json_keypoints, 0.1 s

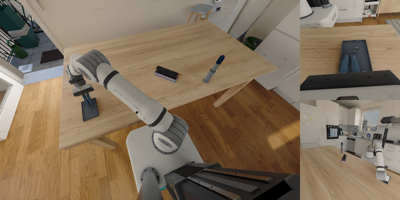R 429 382 787, -82 -10 -57, -11 99 0, 6. Base. Camera -13 127 1379, 48 -18 -86, -35 -94 0
{"arm": {"points": [527.0, 393.5, 854.8, 430.3, 369.0, 786.8, 427.3, 394.9, 786.7]}, "base": [0.0, 0.0, 0.000]}

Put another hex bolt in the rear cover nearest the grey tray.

{"arm": {"points": [526.7, 378.3, 869.7, 432.1, 355.7, 798.2, 430.0, 380.7, 797.6]}}
